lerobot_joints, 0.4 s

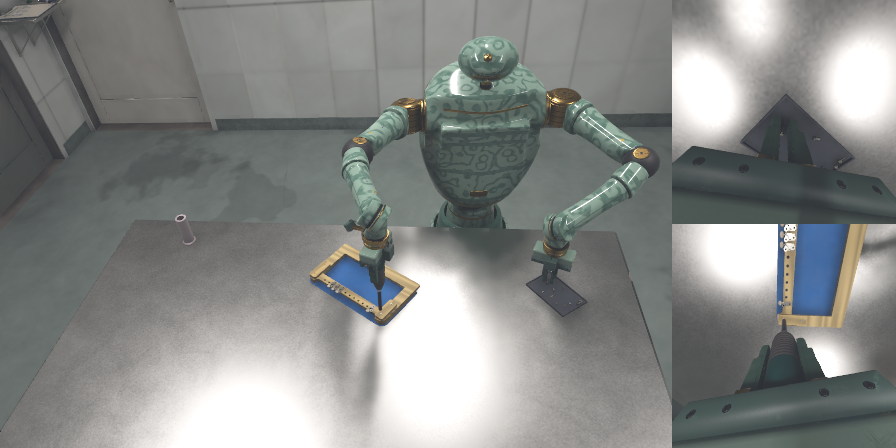R joints 114 33 -104 50 -115 112 93, 656 -334 205, -1 -1 -100, -93 38 0, 35. L joints 99 35 -109 98 -119 82 14, 510 170 15, 0 1 -100, 45 89 1, 11. Torso joints 237. Base. Camera 1647 -252 1282, -74 -13 -66, -8 99 -11
{"right_j1.pos": 114.3, "right_j2.pos": 32.5, "right_j3.pos": -103.9, "right_j4.pos": 50.1, "right_j5.pos": -114.5, "right_j6.pos": 111.6, "right_j7.pos": 92.8, "right_grip.pos": 32, "left_j1.pos": 99.0, "left_j2.pos": 35.0, "left_j3.pos": -109.4, "left_j4.pos": 97.9, "left_j5.pos": -119.4, "left_j6.pos": 81.9, "left_j7.pos": 14.3, "left_grip.pos": 10, "t1.pos": 236.9, "forward.pos": 0.0, "left.pos": 0.0, "turn_left.pos": 0.0}

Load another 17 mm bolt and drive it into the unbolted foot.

{"right_j1.pos": 114.4, "right_j2.pos": 32.5, "right_j3.pos": -103.9, "right_j4.pos": 50.1, "right_j5.pos": -114.5, "right_j6.pos": 111.7, "right_j7.pos": 92.8, "right_grip.pos": 23, "left_j1.pos": 98.9, "left_j2.pos": 35.0, "left_j3.pos": -109.5, "left_j4.pos": 97.9, "left_j5.pos": -119.5, "left_j6.pos": 81.8, "left_j7.pos": 14.1, "left_grip.pos": 4, "t1.pos": 236.9, "forward.pos": 0.0, "left.pos": 0.1, "turn_left.pos": 0.0}
